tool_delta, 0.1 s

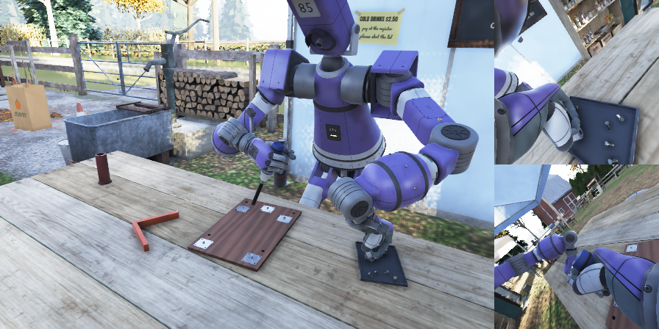R 135 328 894, 95 30 -3, -7 11 -99, 0, tips 35 64 102, 20 38 68, 5 37 67, -9 34 62. L 311 500 689, 4 100 3, -79 5 -61, 0, tips 18 -40 105, 19 -53 107, 7 -44 64, -10 -42 57. Base. Camera 498, 0 35 94, 100 0 0

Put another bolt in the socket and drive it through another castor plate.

R516511496501508497500t500502499i500507490m500507492r499510492 L499500488499500499500t500497499i500503499m500500500r500501500
